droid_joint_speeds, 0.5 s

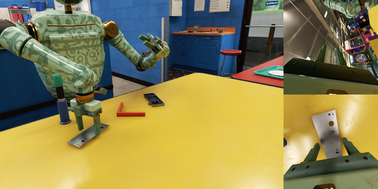R joints 110 24 -129 82 -94 67 -78, 562 -172 28, -1 0 -100, 93 36 -1, 76. L joints 26 38 -2 114 150 -57 -7, 493 179 331, 29 -90 33, 76 1 -64, 29. Torso joints 246. Base. Camera 1204 -444 411, -72 61 -35, 65 76 -3

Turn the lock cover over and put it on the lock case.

[-0.05, -0.01, 0.00, -0.03, -0.01, -0.03, 0.02, 0.31, 0.00, 0.00, 0.00, 0.00, 0.00, 0.00, 0.00, 0.74, 0.000, 0.000, 0.000, 0.000]
